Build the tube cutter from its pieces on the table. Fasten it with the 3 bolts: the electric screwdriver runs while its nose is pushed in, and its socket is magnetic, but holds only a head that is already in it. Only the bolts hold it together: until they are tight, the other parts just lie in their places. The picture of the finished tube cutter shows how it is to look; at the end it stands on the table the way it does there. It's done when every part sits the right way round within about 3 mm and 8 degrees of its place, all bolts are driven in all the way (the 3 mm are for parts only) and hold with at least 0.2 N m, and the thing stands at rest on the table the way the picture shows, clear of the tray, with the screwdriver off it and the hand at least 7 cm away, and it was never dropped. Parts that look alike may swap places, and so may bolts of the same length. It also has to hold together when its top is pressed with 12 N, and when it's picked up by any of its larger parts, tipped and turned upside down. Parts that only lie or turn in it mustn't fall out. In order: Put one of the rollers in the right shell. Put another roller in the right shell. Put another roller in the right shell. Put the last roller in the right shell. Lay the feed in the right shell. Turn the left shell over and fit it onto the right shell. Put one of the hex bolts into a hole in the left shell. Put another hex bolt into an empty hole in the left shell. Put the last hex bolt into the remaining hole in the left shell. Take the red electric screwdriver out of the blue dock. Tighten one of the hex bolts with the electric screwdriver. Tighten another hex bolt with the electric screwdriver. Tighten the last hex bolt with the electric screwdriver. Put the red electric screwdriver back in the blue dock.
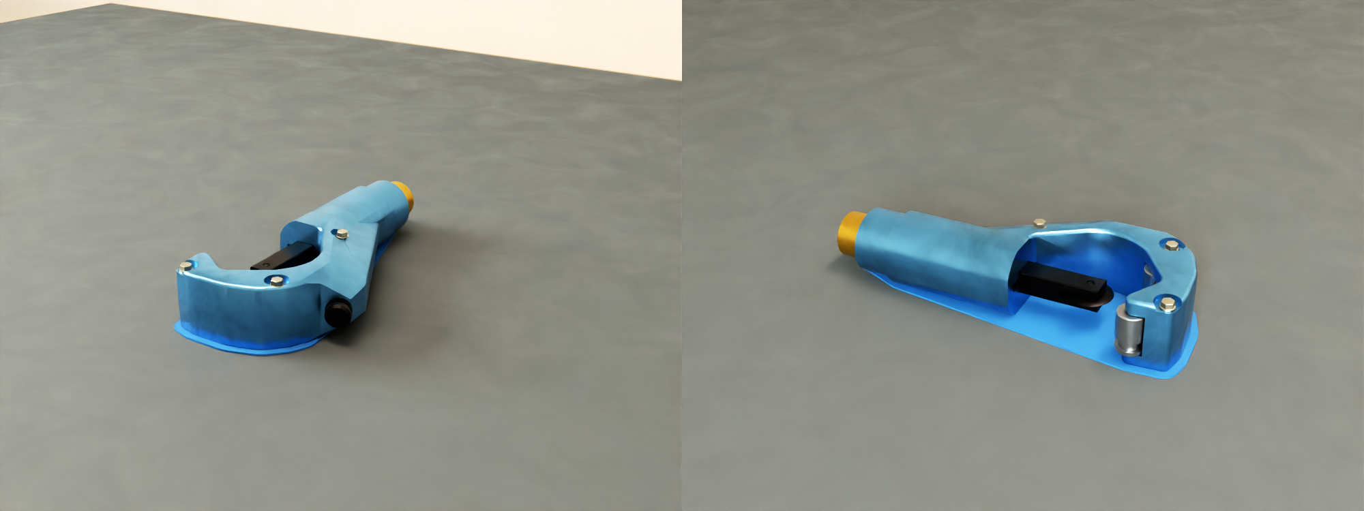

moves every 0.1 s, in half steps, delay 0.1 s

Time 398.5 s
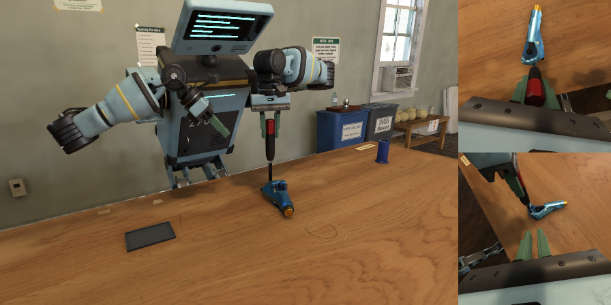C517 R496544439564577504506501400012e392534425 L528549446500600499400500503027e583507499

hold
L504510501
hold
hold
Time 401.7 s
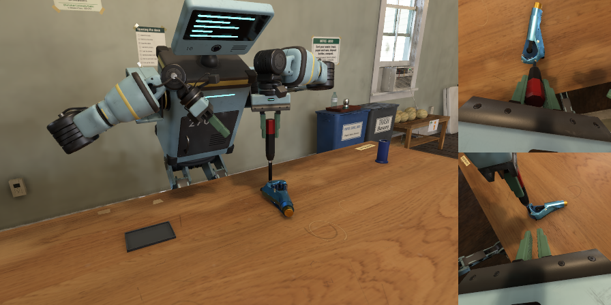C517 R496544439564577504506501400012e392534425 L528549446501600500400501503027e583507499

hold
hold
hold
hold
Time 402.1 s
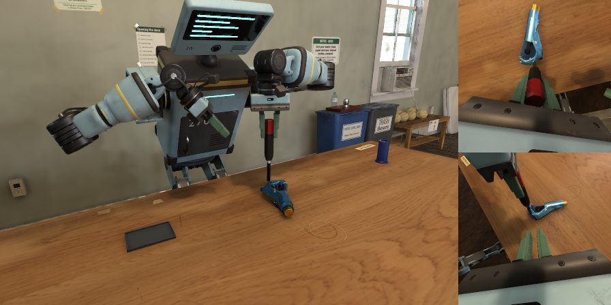C517 R496544439564577504506501400012e392534425 L527549446498600500400498503027e583507499

Le495564491
hold
hold
hold
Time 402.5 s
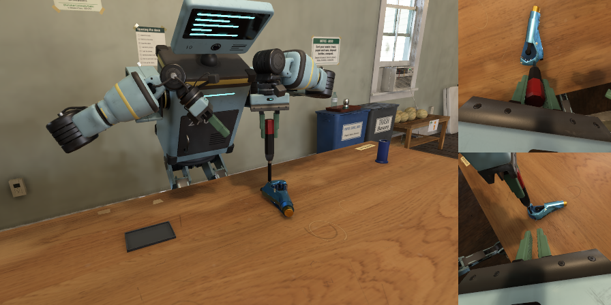C517 R496544439564577504506500400012e391533426 L527549446499600498400499503027e582514498

hold
hold
hold
hold
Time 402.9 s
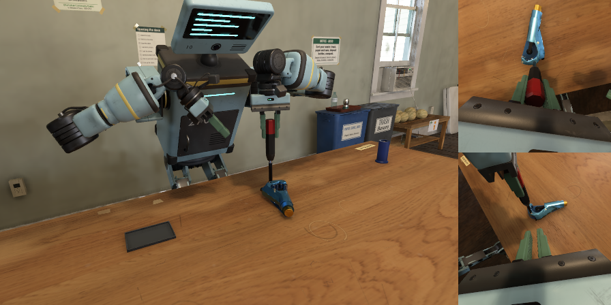C517 R496544439564577504506501400012e391533426 L528549446501600499400501503027e582514497

hold
hold
hold
hold
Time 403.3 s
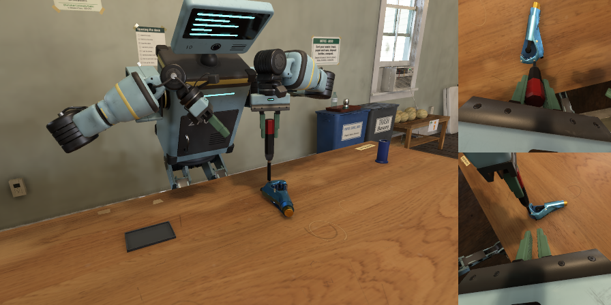C517 R496544439564577504506501400012e391533426 L528549447500600501400499503026e582514497

hold
hold
hold
hold
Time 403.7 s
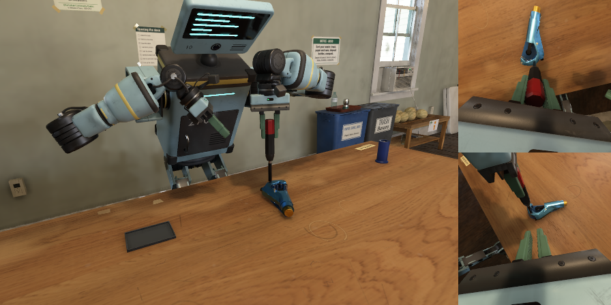C517 R496544439564577504506501400012e391533426 L528549446500600498400500503027e582514497

hold
hold
hold
hold
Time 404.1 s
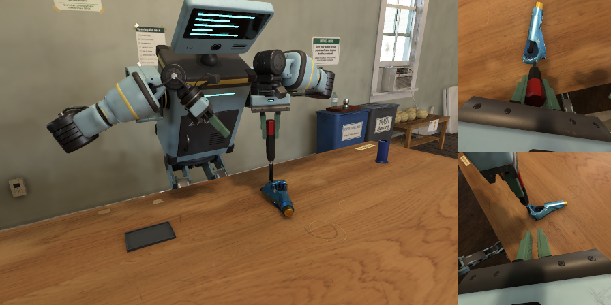C517 R496544439564577504506501400012e391533426 L528549447501600501400501503027e582514497

L493508498
hold
L493508498
L494508500
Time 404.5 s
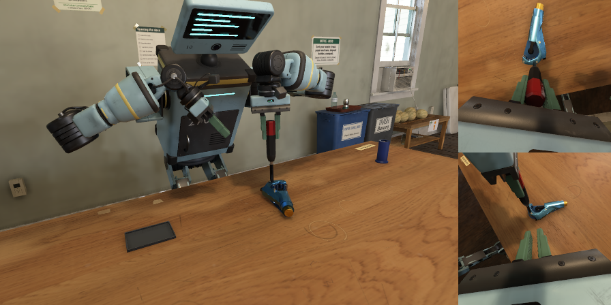C517 R496544439564577504506501400012e391533426 L529550446502600500400502503027e582514497

L494510502
L493510504
hold
hold
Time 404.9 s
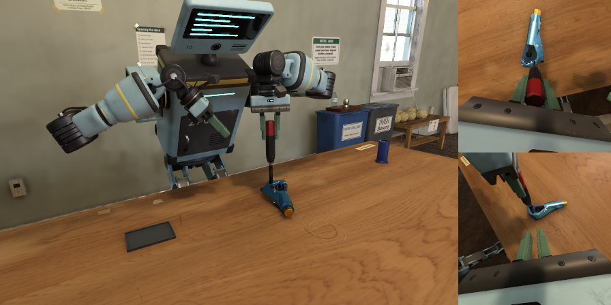C517 R496544439564577504506501400012e391533426 L528550445500600496400500503027e583515498

L506512507
L509512502
hold
L505510495
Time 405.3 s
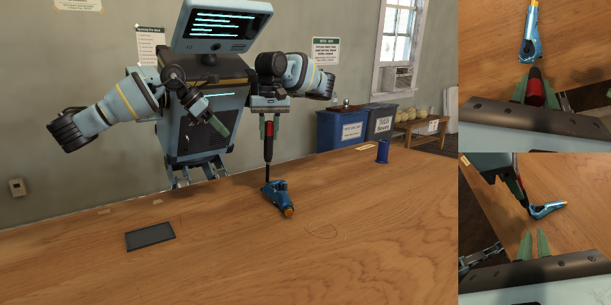C517 R496544439564577504506501400012e391533426 L527550447497600502400497503027e582516498

hold
hold
hold
L502512493
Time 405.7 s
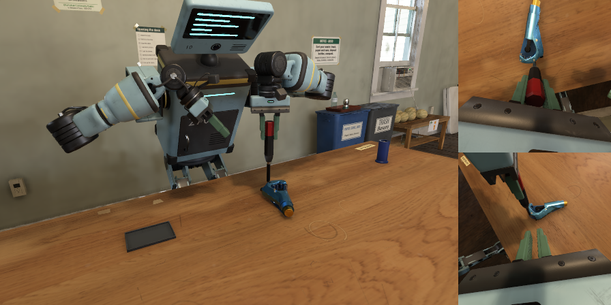C517 R496544439564577504506500400012e391533426 L528550447499600502400498503027e582515497

hold
hold
hold
hold
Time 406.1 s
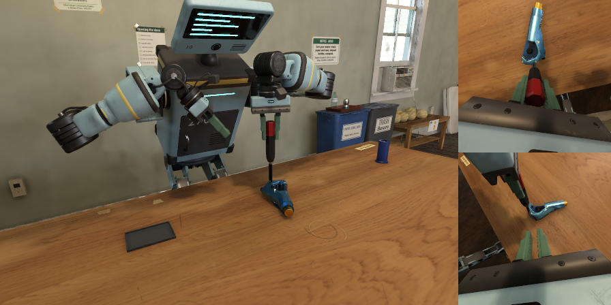C517 R496544439564577504506501400012e391533426 L528550446501600501400501503027e582515497

hold
L496510499
Le500534500
hold
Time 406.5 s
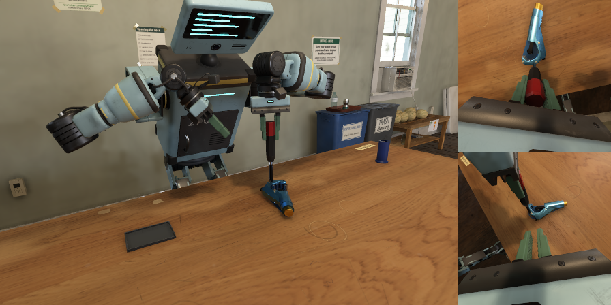C517 R496544439564577504506501400012e391533426 L528550446502600500400502503027e582515497

hold
hold
L494512500
L496510499
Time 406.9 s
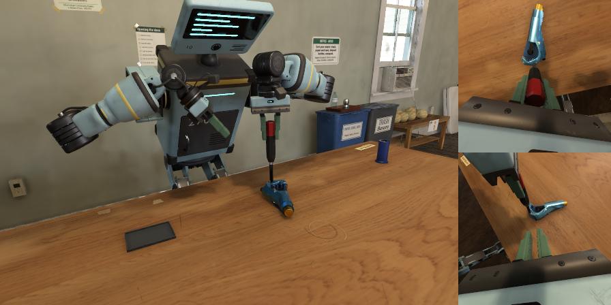C517 R496544439564577504506501400012e391533426 L528550446501600500400501503027e581518497

hold
hold
hold
hold
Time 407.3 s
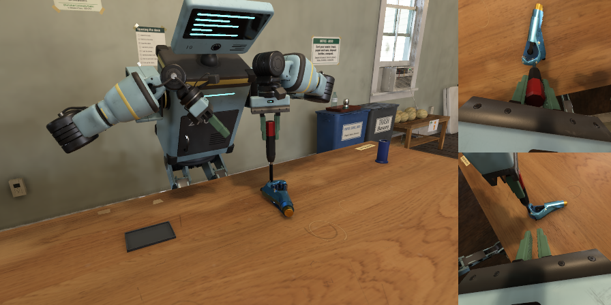C517 R496544439564577504506501400012e391533426 L528550446502600500400502503027e581518497

hold
L494512500
hold
hold
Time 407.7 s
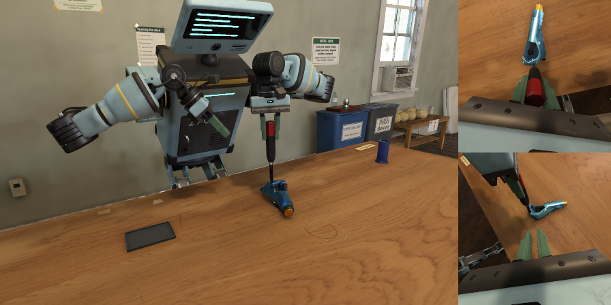C517 R496544439564577504506501400012e391533426 L528550446502600499400502503027e581518497

hold
hold
L494510500
hold
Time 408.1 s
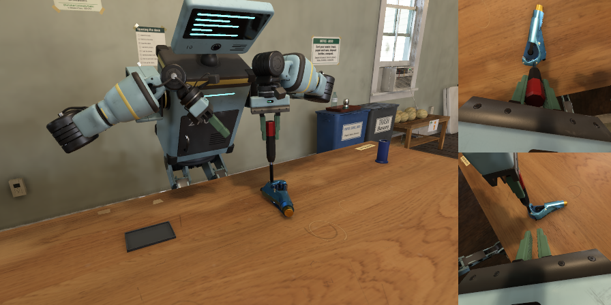C517 R496544439564577504506501400012e391533426 L528550446502600499400503503027e581517497

hold
hold
hold
hold
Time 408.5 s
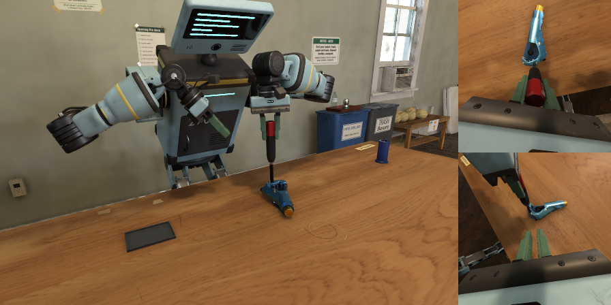C517 R496544439564577504506501400012e391533426 L528550446503600499400503503027e581517497

hold
L494512502
hold
hold
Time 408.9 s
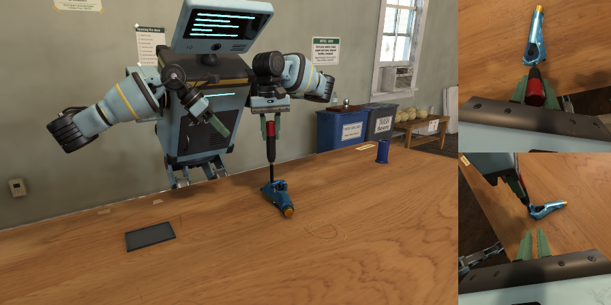C517 R496544439564577504506501400012e391533426 L529550446503600499400503503027e581517497

hold
hold
hold
L494510502
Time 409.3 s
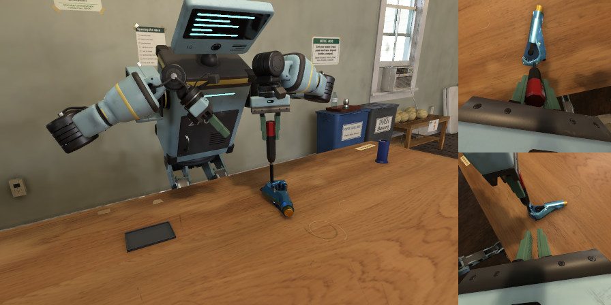C517 R496544439564577504506501400012e391533426 L529550446502600499400503503027e581518497

L494506502
L494498500e505492505
L492488500
L492478502e505472505
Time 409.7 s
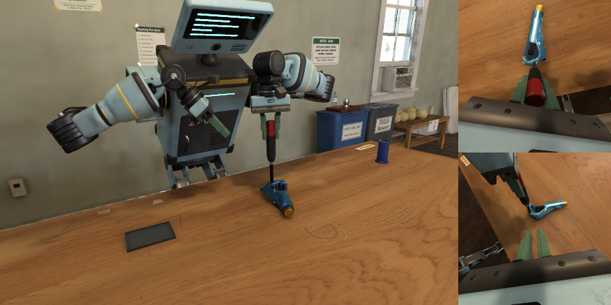C517 R496544439564577504506501400012e391533426 L529550446502600499400502503027e582516497

L493472504e506460509
L497470505e507458511
L500476506e506464509
Re501506498 L502492506
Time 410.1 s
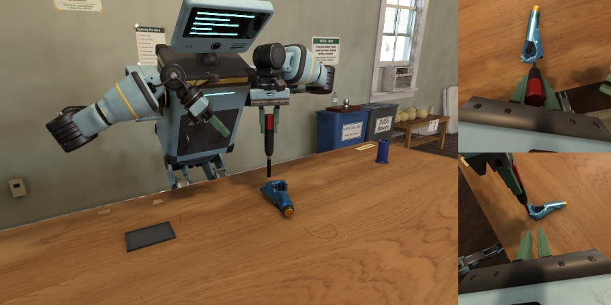C517 R496543439564577504506500400012e391532426 L527544447499600499400499503027e582509498

hold
hold
hold
L500498500
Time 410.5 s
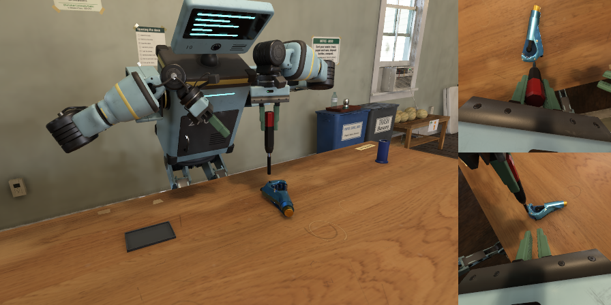C517 R496544439564577504506501400012e391533426 L528544447499600500400499503027e583506499

hold
hold
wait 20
L501500496
L500504485
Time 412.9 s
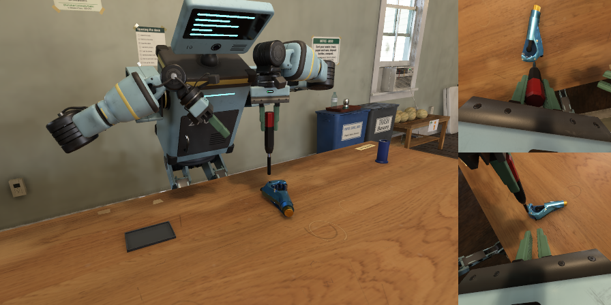C517 R496544439564577504506501400012e391533426 L528543447499600500400499503027e583506499

L499506482
L501508489
L501508498
L500508500
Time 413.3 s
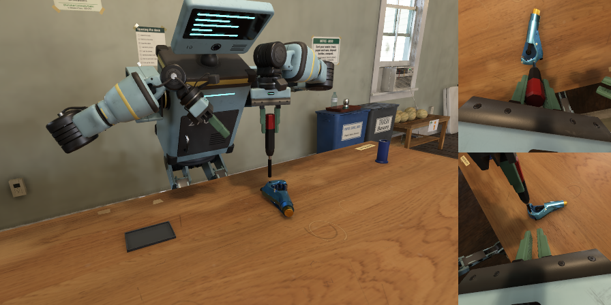C517 R496544439564577504506501400012e391533426 L528545445499600500400499503027e582507498

L498508501
L498508501
L500508500
L500508500
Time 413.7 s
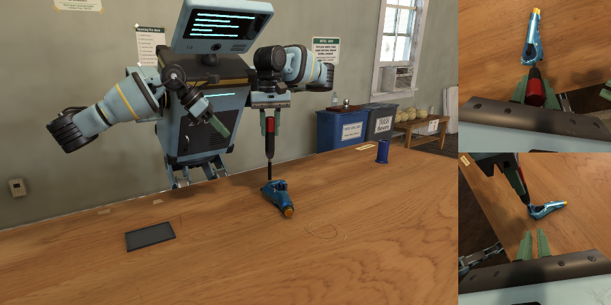C517 R496544439564577504506501400012e391533426 L528547445500600500400500503027e582508498

L500508500
L500510500
hold
hold
